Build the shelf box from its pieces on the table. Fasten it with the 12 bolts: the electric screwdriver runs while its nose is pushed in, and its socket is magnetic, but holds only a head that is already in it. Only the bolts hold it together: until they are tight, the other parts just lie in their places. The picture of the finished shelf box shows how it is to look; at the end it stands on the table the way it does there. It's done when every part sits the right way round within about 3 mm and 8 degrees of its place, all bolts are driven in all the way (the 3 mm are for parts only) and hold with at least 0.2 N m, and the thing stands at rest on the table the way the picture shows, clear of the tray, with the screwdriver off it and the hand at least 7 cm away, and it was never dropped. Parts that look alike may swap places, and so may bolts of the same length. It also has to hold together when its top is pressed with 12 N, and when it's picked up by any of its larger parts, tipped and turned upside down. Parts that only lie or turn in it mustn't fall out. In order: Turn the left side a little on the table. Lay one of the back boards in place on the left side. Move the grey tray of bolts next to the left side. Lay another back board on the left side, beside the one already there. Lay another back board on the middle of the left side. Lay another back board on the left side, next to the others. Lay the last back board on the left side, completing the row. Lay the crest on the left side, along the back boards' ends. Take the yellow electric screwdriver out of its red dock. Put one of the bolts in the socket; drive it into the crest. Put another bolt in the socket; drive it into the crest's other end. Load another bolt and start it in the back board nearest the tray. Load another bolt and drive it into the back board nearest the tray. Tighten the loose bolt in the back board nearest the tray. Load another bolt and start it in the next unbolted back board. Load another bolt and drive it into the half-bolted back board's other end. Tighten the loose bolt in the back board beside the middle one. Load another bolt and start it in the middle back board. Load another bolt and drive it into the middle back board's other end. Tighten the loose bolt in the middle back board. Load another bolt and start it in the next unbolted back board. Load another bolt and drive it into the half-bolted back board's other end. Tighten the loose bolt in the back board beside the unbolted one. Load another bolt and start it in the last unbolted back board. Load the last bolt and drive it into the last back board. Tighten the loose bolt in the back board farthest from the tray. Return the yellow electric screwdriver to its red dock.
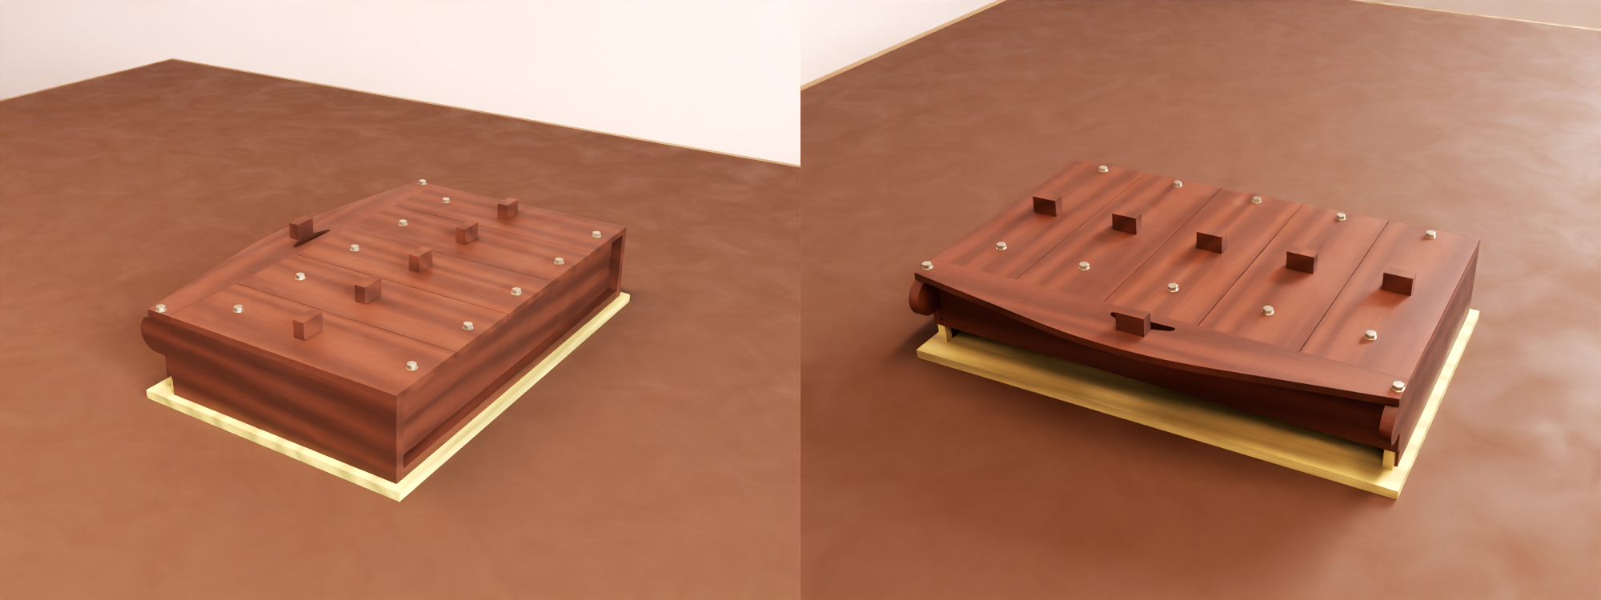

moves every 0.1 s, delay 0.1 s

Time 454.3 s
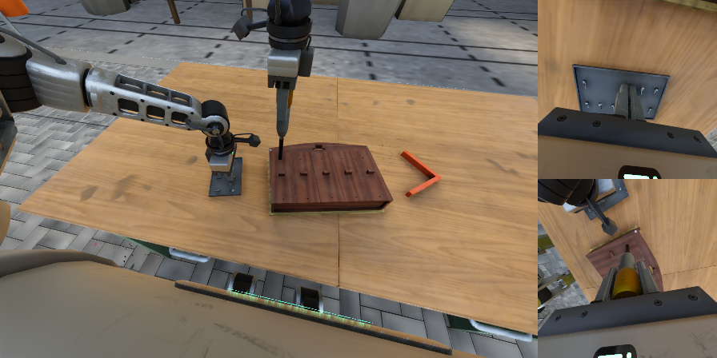C555 R506562338501600500520500598034e561499292 L468616333500600500495500400002e409527312 E511555

hold
hold
hold
hold
hold
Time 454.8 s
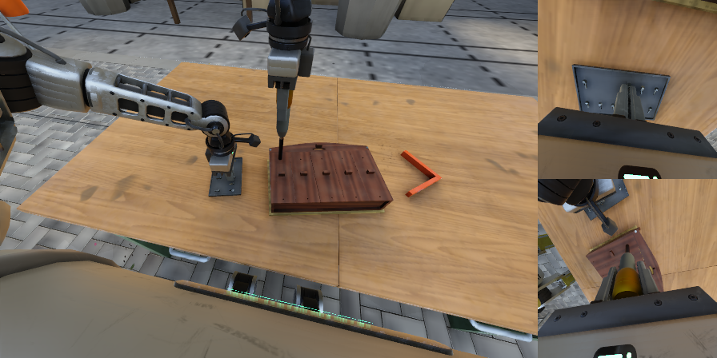C555 R507562338501600500520500598034e561499292 L468616333500600500495500400002e409527312 E511555

hold
R500501500
R501499500
R501499500
hold
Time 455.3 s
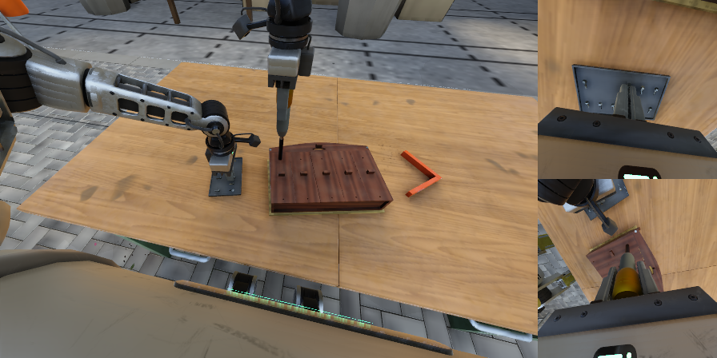C555 R507561338500600500520500598034e561499292 L468616333500600500495500400002e409527312 E511555

hold
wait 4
R500499500 L500500500
R500496500 L500494500500500499500
R500492500 L501486500499500497500
R500487500 L505481501498502491500
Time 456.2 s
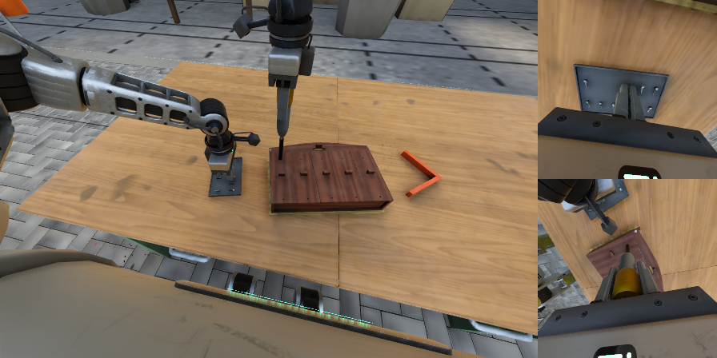C555 R507561338500600500520500598034e561499292 L468614333501600500495500400002e408526311 E511555

R500486500 L510480503497504483500
R499490500 L514480506496504476500
L515479507496504474500
R500499500 L514478507496504473500e481508485
L513477507497504473500
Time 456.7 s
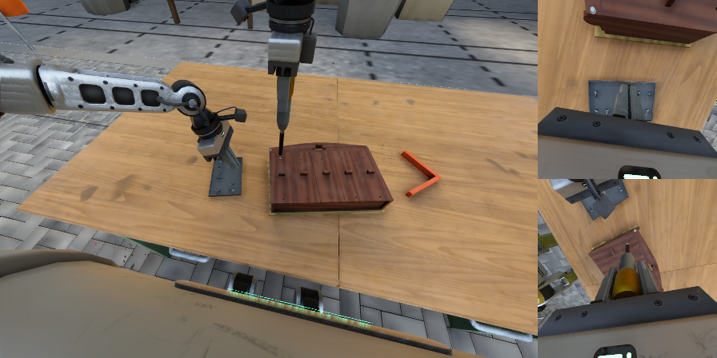C555 R507556338500600500520500598034e561497291 L475603335537592492487497401002e398528304 E511555

L511478509498504474500
L508481509498504477500
L506486508499502483500
L505492506500501489500
L503497503500501494500
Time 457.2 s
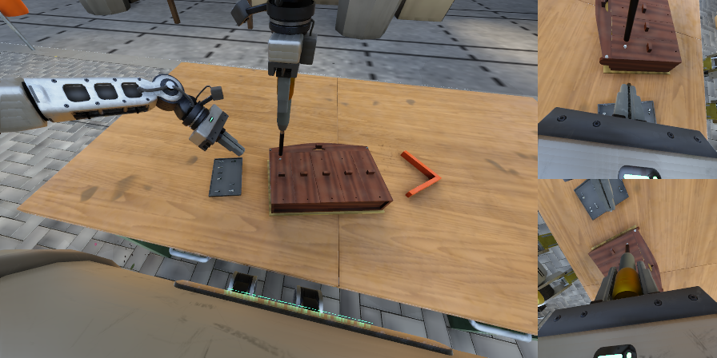C555 R507557338500600500520500598034e561497291 L480594340570570486481499402002e392534299 E511555

L502499501
hold
hold
hold
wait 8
R500498500500500501500
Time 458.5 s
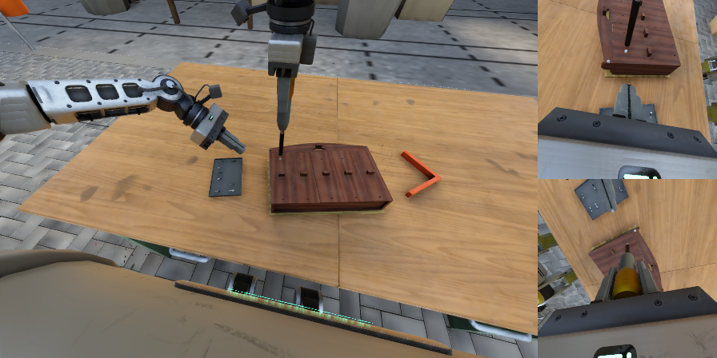C555 R507557338500600500520500598034e561497291 L480593340572568485480500402002e392535299 E511555

R499494500501500503500
R499492498502500508500
R500493496503500514500
R501496496503500519500
R501499495504500522500
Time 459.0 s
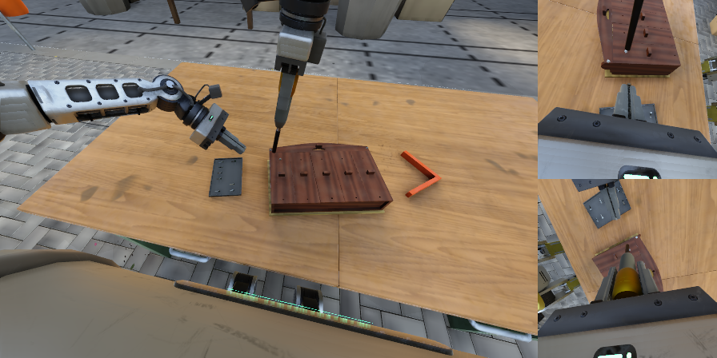C555 R506554337485599504520499598034e568497290 L480593340572567485480500402002e392535299 E511555

R501499495504500523500
R503499495504500522500e541516488
R503499495503500519500
R502500496503500514500
R502500497502500508500
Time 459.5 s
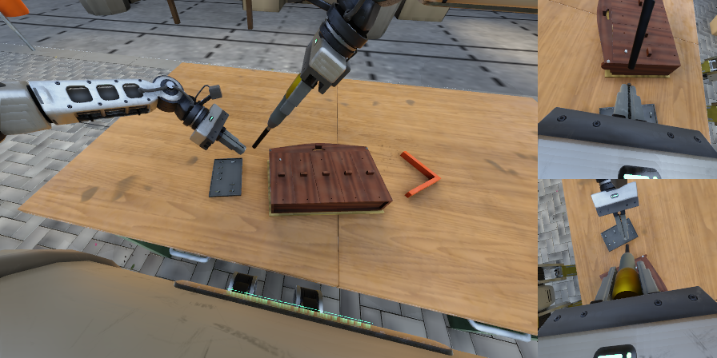C555 R507555335448585510520500598034e590506284 L480593340572568485480500402002e392536299 E511555

hold
R500499499500500501500
hold
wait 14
R500500500
R496502501
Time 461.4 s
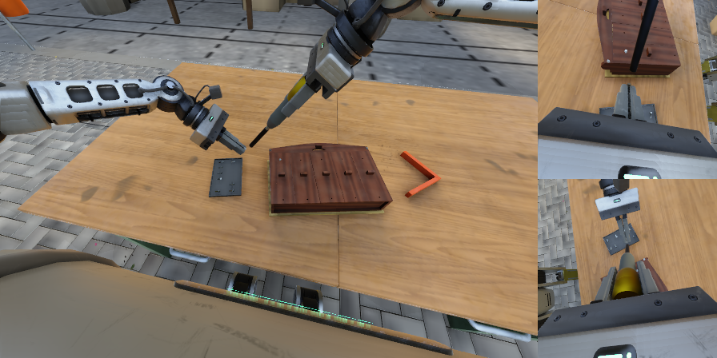C555 R508555334445582512520500598034e594508282 L480593340572568485480500402002e392536299 E511555

R492504502
R491505502
R492505502
R495504501
R497503500
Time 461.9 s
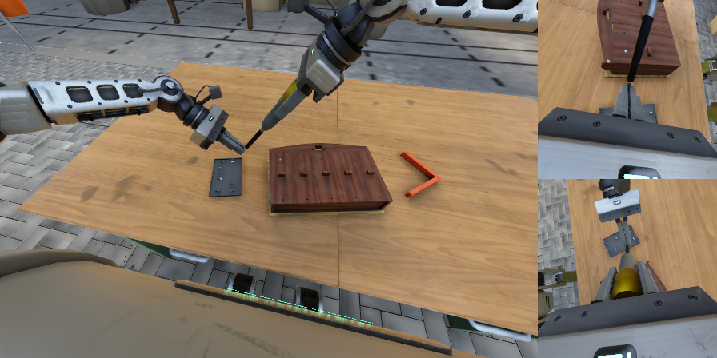C555 R504558335445582511520500598034e591509284 L480593340572568485480500402002e392536299 E511555

hold
R499500500
R499500501
R500501501 L500499500
R500502500
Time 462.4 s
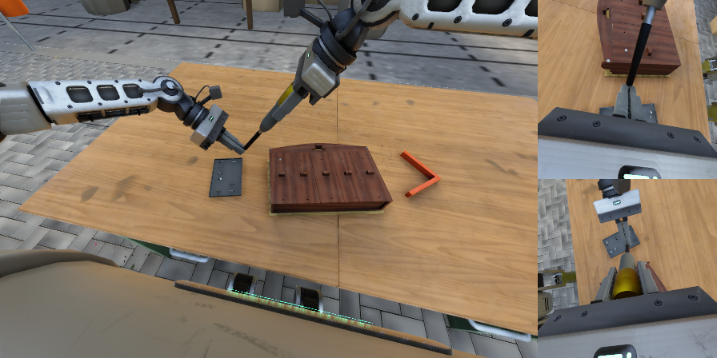C555 R503559335445583511520500598034e591509285 L480593340572568485480500402002e392536299 E511555

hold
R499501499
R499501499
R498502499500500500500
R497504501
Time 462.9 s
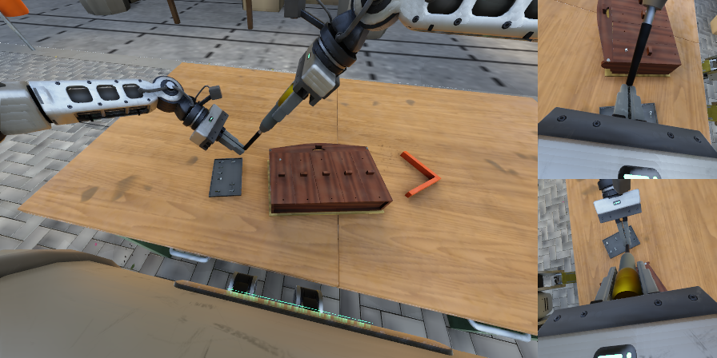C555 R503559335444582512520500598034e591510285 L480594340572568485480500402002e392535299 E511555

R496505501
R496505501
L502497499
hold
R498502500
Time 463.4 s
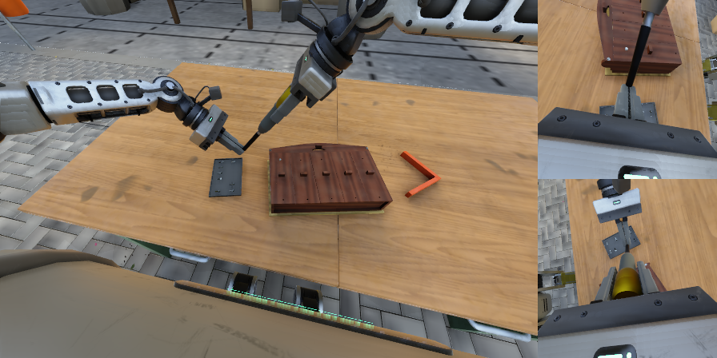C555 R502560335444582511520500598034e590510286 L480594340571568485480500402001e392535299 E511555

hold
R500500500
R502497499
hold
R500499500
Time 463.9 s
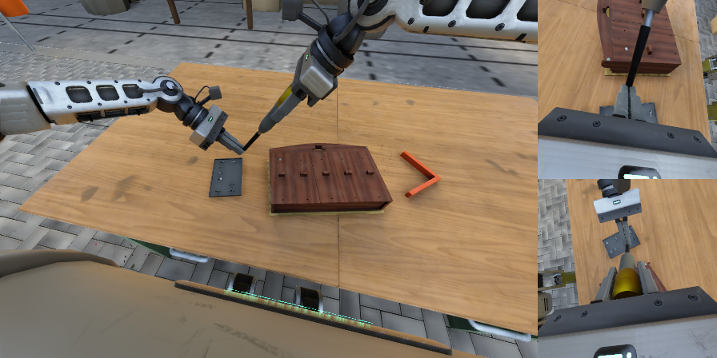C555 R503559335444582511520500598034e590510285 L480594340572568485480500402002e392535299 E511555

hold
hold
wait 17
R499500499 L501500500500500499515
L501500500500500499512
R500499500 L500500499
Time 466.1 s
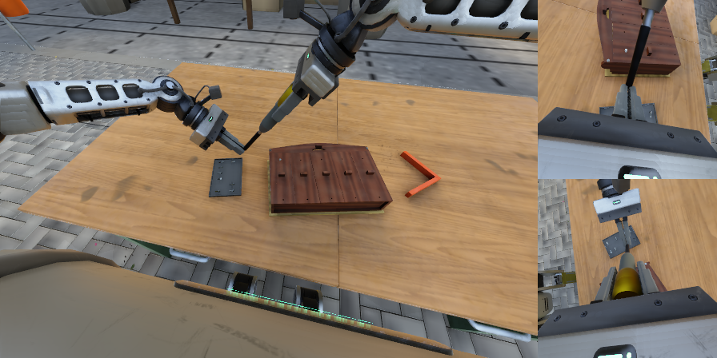C555 R503559335444582511520500598034e591510285 L480593340572567485480500402016e392536299 E511555

R504493498500500500500 L495497500500500501500
R508486495499500498500 L489493500500500502500
R509483484498500491500 L488497495500498509500
R508486470497500483500 L489508488499496518495
R506491460496500478500 L490517484500494524500
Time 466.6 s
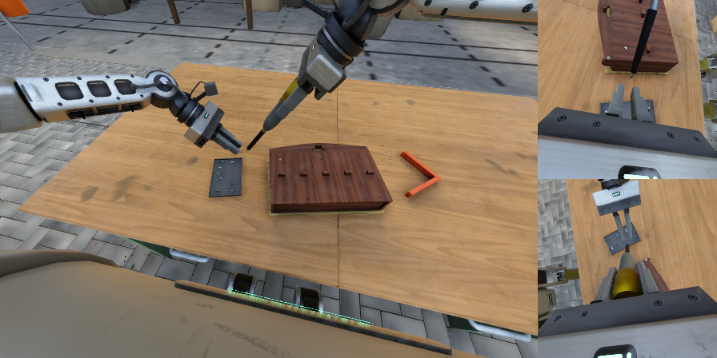C555 R505555332449586510520501598034e591506283 L477592340569571486481499402014e391533297 E511555

R505496457495500476500e477463495 L491521483500493527500
R505502457495500476500 L491523483501492527500
R505506460496500478500 L490524483502491527500
R504509469496500483500 L490523486503492526500
R501510482497500489500 L490521489503492524500
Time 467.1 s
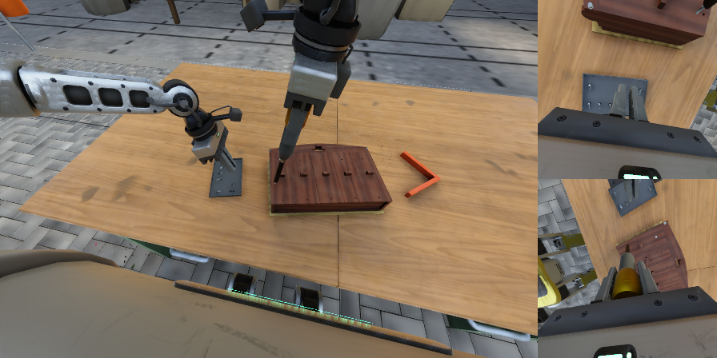C555 R508555310490599503520500598034e580489281 L472603331529596494497495400007e396527303 E511555

R500507492499500495500 L492518492503494518500e522495516
R500503497500500498500e496498500 L494513496503496512500
L497507498e509499505
Re500502499 L499503499500499502500
L500498500e501498500
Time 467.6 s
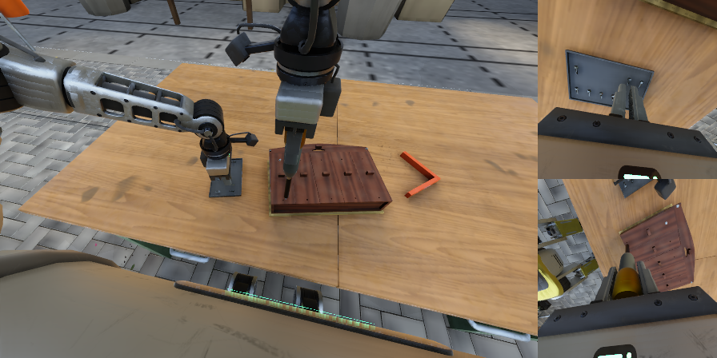C555 R509557304501600500521500598034e575486282 L468611327500600501507500400007e405524309 E511555

Re500497501
Le498503499
Re499496501
hold
hold
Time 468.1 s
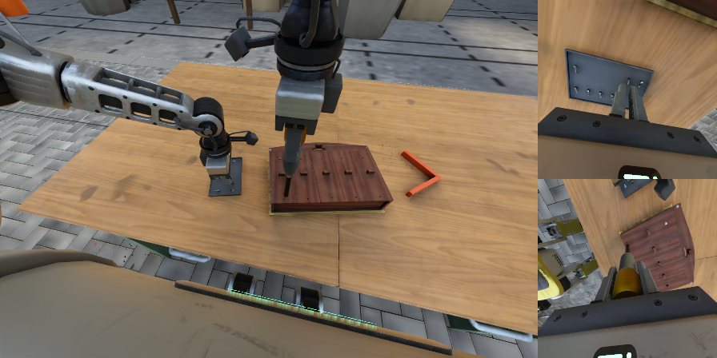C555 R509557305500600500521500598034e575486282 L468611327500600500507500400007e406524310 E511555

hold
hold
hold
L500500500
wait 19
L500500500500500500493
R497502500
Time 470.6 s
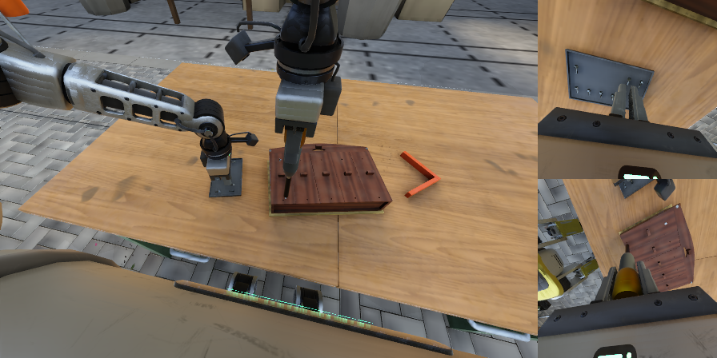C555 R509558305500600500521500598034e575487282 L468612327500600500507500400007e406524310 E511555

R495505500 L500501499
R496505500 L500502499
R499504500 L500502500500500500509
R501504500 L500502500
R501504499 L500503500
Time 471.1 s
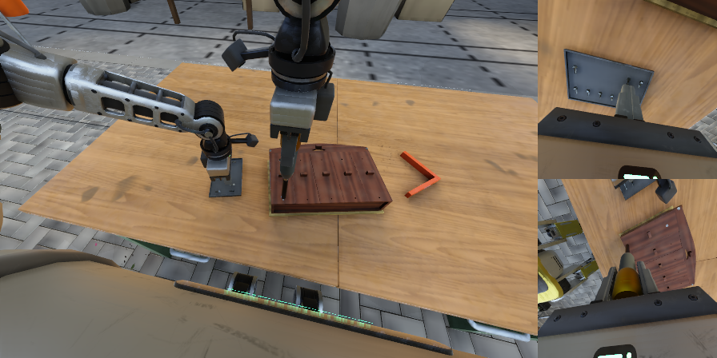C555 R507560305500600500521500598034e573487283 L468612327500600500507500400006e406524310 E511555

R500503499 L499505500
R500503500 L499508500
L500509500
L500507500
L500504500
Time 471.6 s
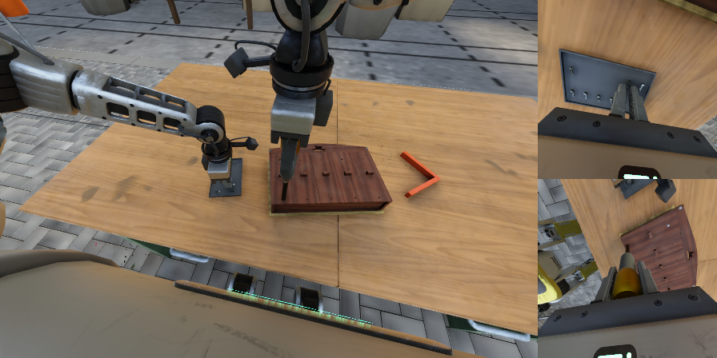C555 R507562305500600500521500598034e574488283 L468616327500600500507500400008e407526310 E511555

hold
hold
L500500500500500500503
L500500500500500500503
L500500500500500500496
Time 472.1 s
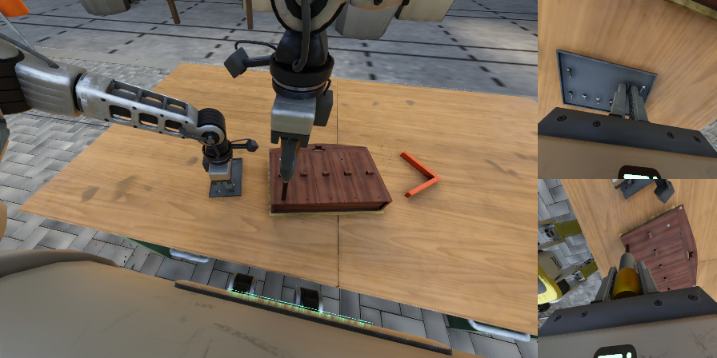C555 R507562305500600500521500598034e574488283 L468617327500600500507500400011e407527310 E511555

hold
hold
L502500500
L503500500
L503501500
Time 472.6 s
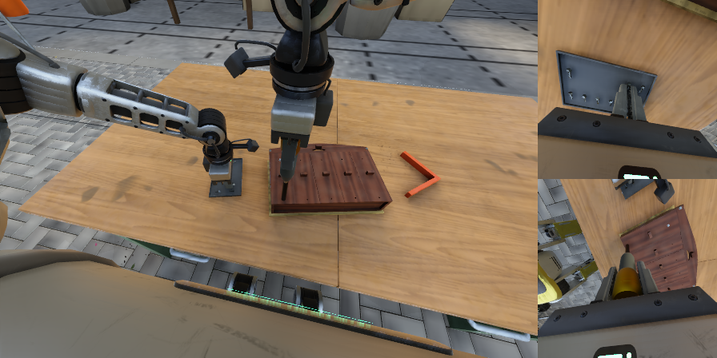C555 R507562305500600500521500598034e574488283 L468617327500600500507500400004e407527311 E511555

hold
L501501501
L500501500500500500495
L500501500
hold
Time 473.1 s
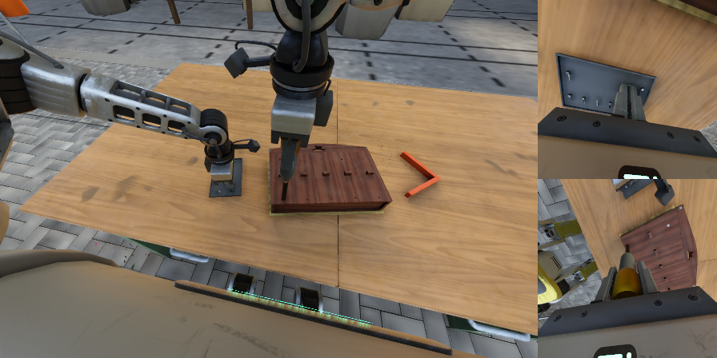C555 R507562305500600500521500598034e574488283 L469617327500600500507500400002e408527311 E511555

hold
hold
hold
hold
hold
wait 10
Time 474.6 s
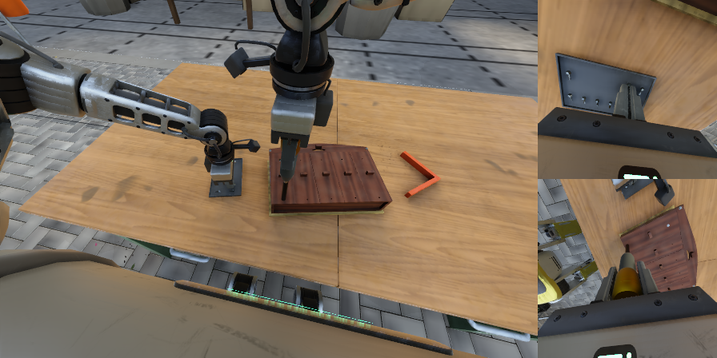C555 R507562305500600500521500598034e574488283 L469617327500600500507500400002e408527311 E511555

hold
R500501500
R500504500
R500505500
hold
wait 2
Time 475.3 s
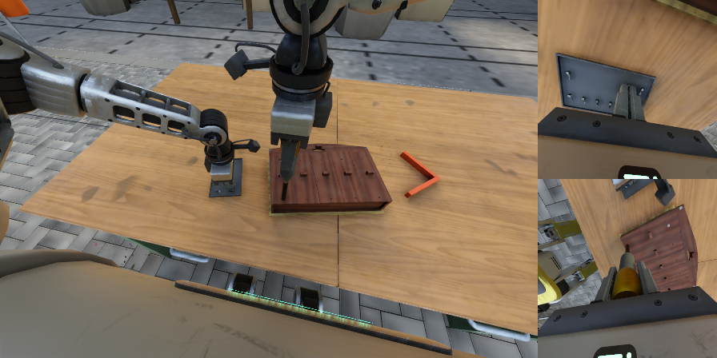C555 R507563305500600501521499598034e573489284 L469617327500600500507500400002e408527311 E511555

hold
R500504500
R500505500 L500499500
R500505500 L501492500499501499500
R501505500 L503484502499502495500
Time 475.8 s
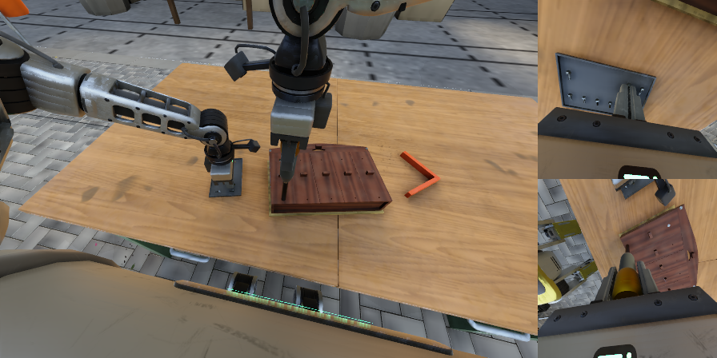C555 R507563305500600500520500598034e573489284 L469617327500600500507500400002e408527311 E511555

R501505499 L508480505498504487500
R500505499 L513480507496506480500
R500505500 L515479511497508476500
R500505500 L514478514498508474500
R501506500 L513476515498508473500
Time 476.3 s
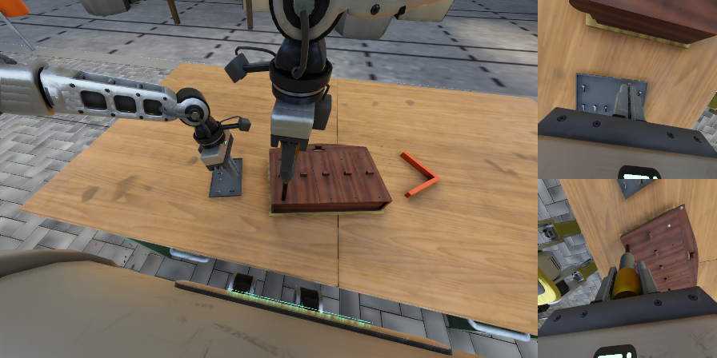C555 R507563305500600501520499598034e573489284 L474606331531595494495495400002e399527305 E511555

L511476515498508473500
L509480516499507475500
L507484516500505478500
L506489513501504484500
L504495508501502490500
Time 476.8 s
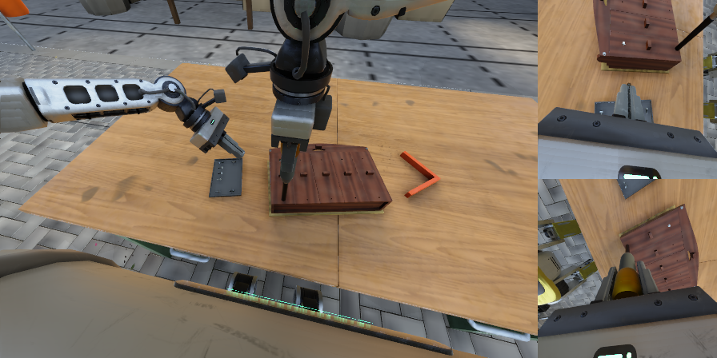C555 R507564305500600501520499598034e574489284 L479595339568572486482498402002e392534299 E511555

L503499504500501495500
R500506500
L500500500
hold
hold
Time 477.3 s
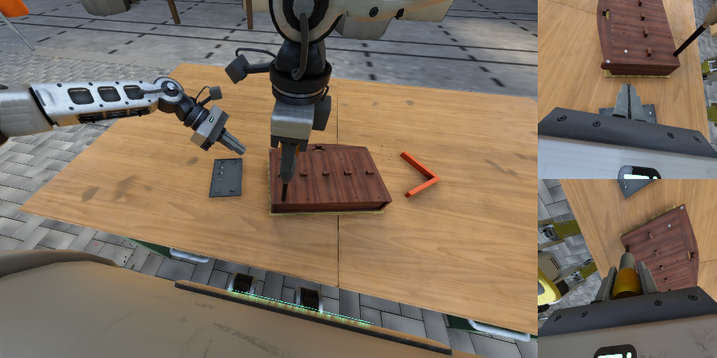C555 R507564305500600500520499598034e573489284 L480594340573567485480500402002e392536299 E511555

hold
hold
hold
R500506500
hold
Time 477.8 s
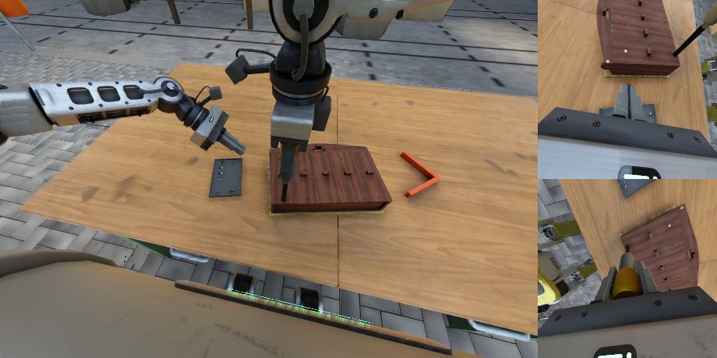C555 R507564305500600500520499598034e573489284 L480594340572567485480500402002e392536299 E511555

hold
hold
hold
hold
hold
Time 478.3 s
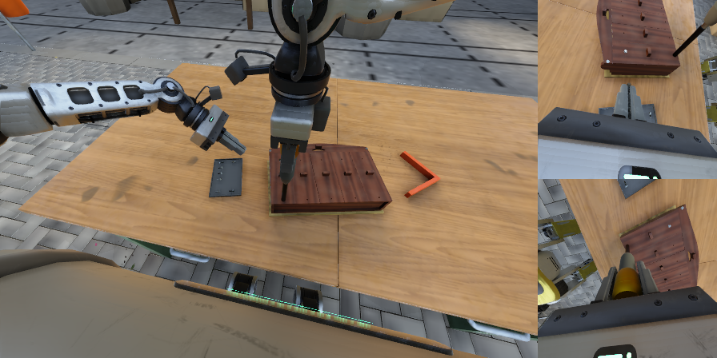C555 R507564305501600500519499598034e573489284 L480594340572567485480500402002e392536299 E511555

hold
R501506499
hold
hold
R500506500
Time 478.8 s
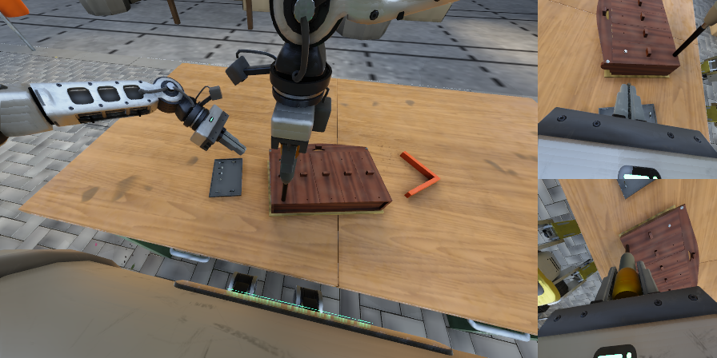C555 R507564305500600501520499598034e573489284 L480594340572567485480500402002e392536299 E511555

hold
R500505500
hold
R500502500499497500500
R500498499499495500500
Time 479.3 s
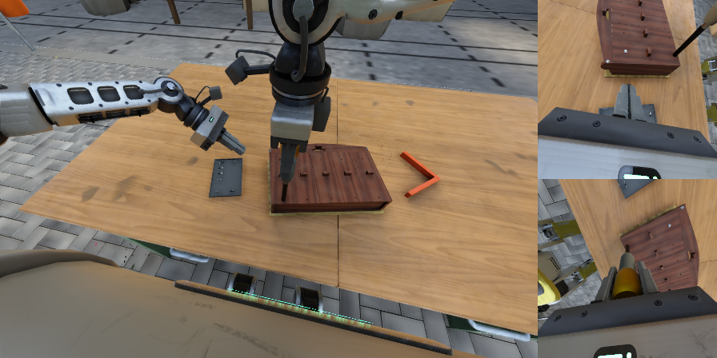C555 R507564305500600500520499598034e573489284 L480594340572567485480500402002e392536299 E511555

R500493499500496500500
R500491499
R500491500
R500495500
hold
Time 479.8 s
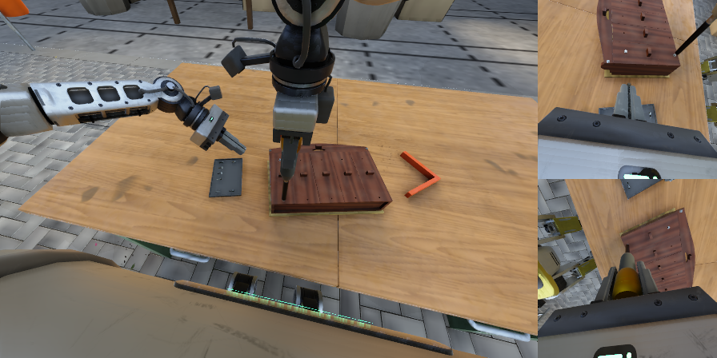C555 R507561304501600500515500599034e574489283 L480594340572567485480500402002e392536299 E511555

hold
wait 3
R500496501
R500488504
R500482514500501500500
R500482528
